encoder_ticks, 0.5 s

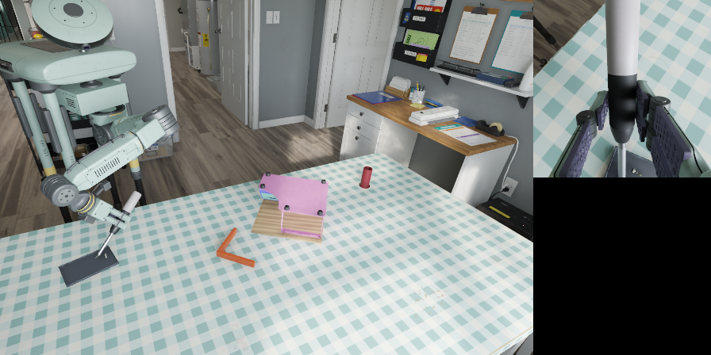R joints -3 112 101 103 -117 -111 -12, 546 -229 82, -6 58 -81, 99 10 0, 30. Torso joints 573. Base. Camera 1407 -671 777, -46 72 -52, 83 56 3
2018,3325,3195,3219,714,790,1913,30,573,0,0,2048

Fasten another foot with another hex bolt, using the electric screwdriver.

2073,3308,3203,3149,746,765,1958,0,573,0,0,2048
